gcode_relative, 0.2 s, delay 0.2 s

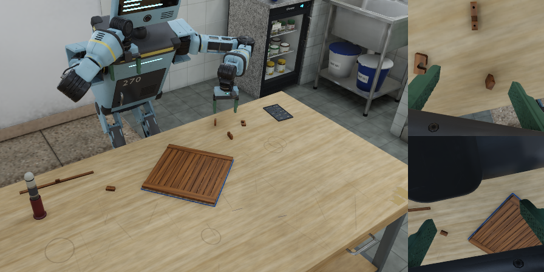R 262 -144 363, 0 0 -100, -1 100 0, 110. L 398 299 111, 0 0 -100, -48 -88 0, 90. Base. Camera 1732 -776 1143, -67 48 -57, 57 82 3

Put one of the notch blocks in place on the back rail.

T2 G91 G1 X30.3 Y-6.8 Z-8.5 A0.0 B0.1 C6.1 S31.7
